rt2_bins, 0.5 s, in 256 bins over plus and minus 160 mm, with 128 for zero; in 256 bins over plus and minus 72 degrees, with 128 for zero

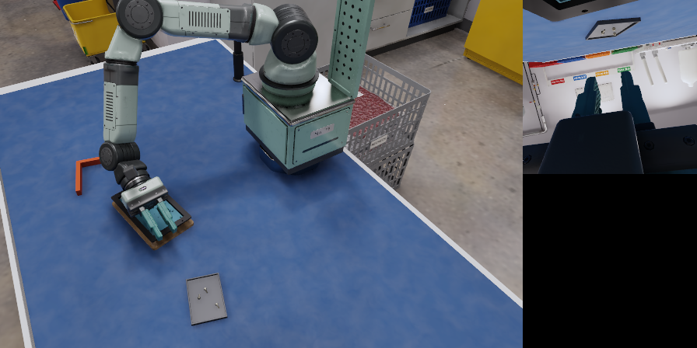R 462 167 855, -11 91 -41, -99 -12 0, 26. Camera 575 795 1602, -37 -62 -69, -86 51 0

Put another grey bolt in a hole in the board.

0 112 205 104 123 127 123 184
